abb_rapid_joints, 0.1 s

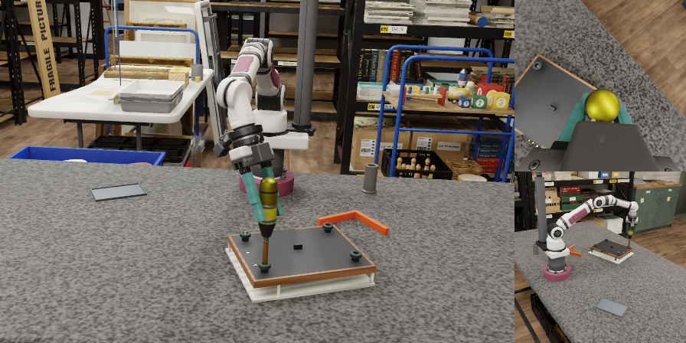R joints 7 53 53 6 70 -82, 608 18 180, 32 33 -89, 72 -70 0, 36. Camera 1596 27 608, -94 -3 -33, -5 100 4
MoveAbsJ [6.7,53.3,52.8,6.2,69.9,-82.0], vmax, fine, tool0;
g_MoveTo 36.4;

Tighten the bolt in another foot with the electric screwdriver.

MoveAbsJ [6.6,53.5,53.1,6.2,69.3,-81.8], vmax, fine, tool0;
g_MoveTo 0.4;
